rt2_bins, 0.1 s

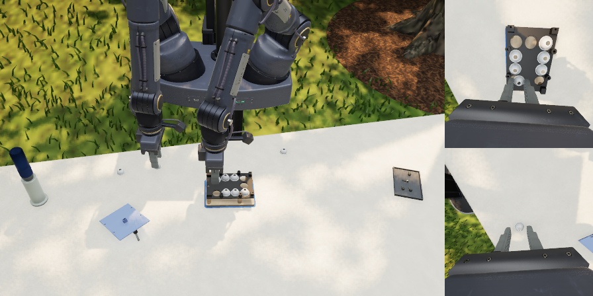R 372 -185 32, -1 0 -100, 100 -4 -1, 33. L 452 0 52, 0 0 -100, 100 3 0, 21. Base. Camera 1233 56 920, -72 -3 -69, -5 100 0

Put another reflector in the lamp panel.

0 128 128 128 128 128 128 177 126 128 128 128 128 128 214 128 128 128
